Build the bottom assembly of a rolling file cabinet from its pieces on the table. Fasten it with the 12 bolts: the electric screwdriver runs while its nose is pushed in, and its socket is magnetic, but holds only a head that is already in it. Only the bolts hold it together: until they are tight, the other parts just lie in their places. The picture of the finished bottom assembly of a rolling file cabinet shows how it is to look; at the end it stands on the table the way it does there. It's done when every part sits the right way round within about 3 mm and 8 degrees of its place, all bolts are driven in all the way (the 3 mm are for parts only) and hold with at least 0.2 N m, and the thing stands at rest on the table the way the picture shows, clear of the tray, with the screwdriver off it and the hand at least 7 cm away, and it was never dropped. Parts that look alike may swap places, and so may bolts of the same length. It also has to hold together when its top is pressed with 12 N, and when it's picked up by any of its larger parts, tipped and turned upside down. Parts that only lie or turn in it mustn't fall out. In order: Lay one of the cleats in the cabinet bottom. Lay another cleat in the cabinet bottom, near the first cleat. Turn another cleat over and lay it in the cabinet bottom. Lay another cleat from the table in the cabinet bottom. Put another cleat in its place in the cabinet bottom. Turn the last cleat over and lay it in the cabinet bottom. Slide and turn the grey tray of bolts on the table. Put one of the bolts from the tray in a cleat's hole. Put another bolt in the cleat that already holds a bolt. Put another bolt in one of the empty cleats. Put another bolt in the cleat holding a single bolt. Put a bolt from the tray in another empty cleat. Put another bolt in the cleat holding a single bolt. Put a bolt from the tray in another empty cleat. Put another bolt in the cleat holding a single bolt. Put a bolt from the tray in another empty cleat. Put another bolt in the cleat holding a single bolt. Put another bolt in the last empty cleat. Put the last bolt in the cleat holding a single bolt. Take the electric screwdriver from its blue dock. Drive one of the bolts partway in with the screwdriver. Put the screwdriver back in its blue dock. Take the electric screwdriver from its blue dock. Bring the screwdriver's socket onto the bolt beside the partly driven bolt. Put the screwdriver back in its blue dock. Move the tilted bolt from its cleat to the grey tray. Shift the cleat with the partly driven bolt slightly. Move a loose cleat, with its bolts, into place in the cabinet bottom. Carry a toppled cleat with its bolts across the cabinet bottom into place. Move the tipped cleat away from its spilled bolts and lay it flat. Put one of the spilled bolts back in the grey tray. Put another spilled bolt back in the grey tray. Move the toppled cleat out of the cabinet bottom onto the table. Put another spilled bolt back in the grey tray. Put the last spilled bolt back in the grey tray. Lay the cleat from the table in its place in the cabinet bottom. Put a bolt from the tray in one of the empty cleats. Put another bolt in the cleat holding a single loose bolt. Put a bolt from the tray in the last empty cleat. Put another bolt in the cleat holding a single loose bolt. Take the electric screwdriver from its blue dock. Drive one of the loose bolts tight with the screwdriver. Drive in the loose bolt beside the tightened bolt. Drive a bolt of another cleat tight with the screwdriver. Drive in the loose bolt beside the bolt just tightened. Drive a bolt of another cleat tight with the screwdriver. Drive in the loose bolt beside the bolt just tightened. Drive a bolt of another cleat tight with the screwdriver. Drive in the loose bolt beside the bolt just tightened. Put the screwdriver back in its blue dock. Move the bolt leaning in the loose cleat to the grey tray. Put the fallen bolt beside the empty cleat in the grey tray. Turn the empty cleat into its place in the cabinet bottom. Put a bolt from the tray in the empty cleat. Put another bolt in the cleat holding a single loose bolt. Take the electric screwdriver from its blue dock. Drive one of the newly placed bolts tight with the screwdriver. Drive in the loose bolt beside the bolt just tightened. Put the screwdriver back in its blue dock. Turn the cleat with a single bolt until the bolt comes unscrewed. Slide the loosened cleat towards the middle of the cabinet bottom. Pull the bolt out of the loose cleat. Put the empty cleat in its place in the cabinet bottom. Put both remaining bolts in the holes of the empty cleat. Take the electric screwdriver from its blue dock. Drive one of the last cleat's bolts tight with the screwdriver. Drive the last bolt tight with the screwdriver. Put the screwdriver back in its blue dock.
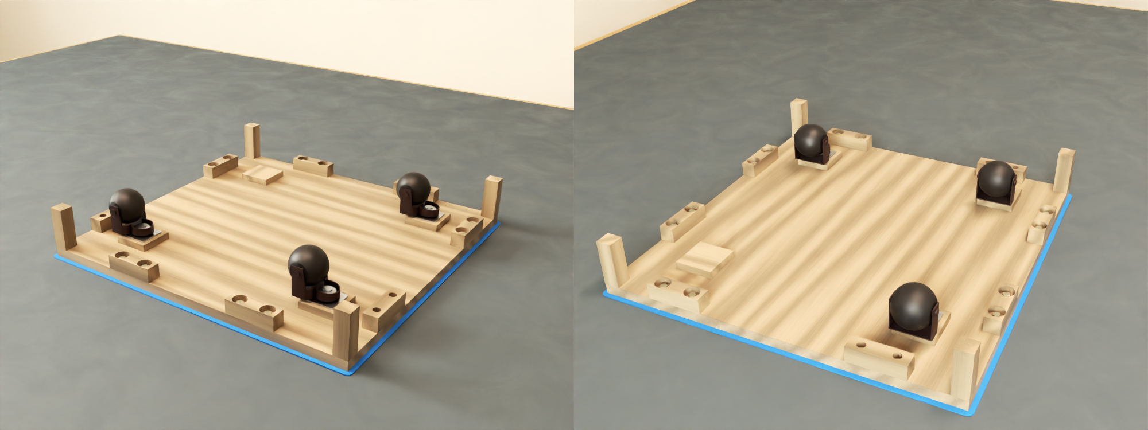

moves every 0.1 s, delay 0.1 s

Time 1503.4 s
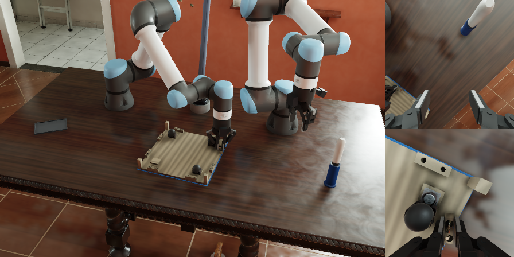C534 R532761600500600500600500507014 L595697547500600501542501409062

hold
hold
hold
R501500500499500499504
hold
hold
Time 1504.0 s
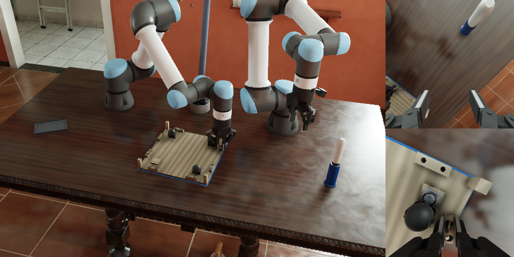C534 R532761600500600499600500507019 L595697547500600501542501409062

hold
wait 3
R500498500
R500497500
R500495500
R500493500
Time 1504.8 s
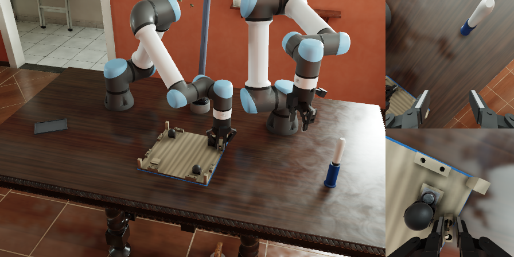C534 R532760600500600499600500507019 L595697547500600501542501409062

R500492500500501500500
R500493500501503500500
R499495500501507500500
R498496501500511500500
R499498501500511500500
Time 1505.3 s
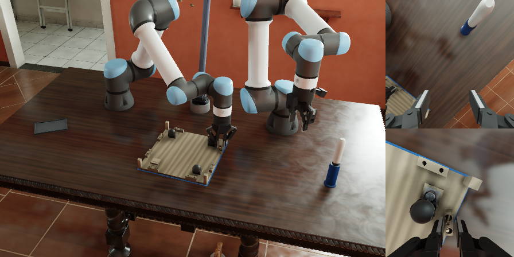C534 R532757600501600500600499500019 L595697547500600501542501409062

R499499501500508500500
hold
R500499500500501500500
hold
R500500500
